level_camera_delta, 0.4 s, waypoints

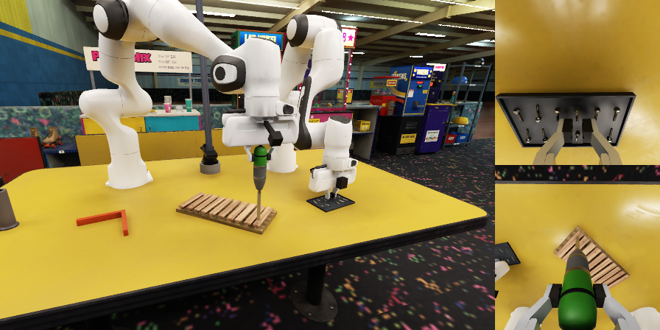R 36 176 633, 0 100 0, -95 0 -31, 36. L 314 378 832, 0 100 1, 88 0 48, 11. Camera 401, 0 30 95, 100 -1 0

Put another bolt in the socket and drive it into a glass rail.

R500501500500500500464 L500505500500500500500
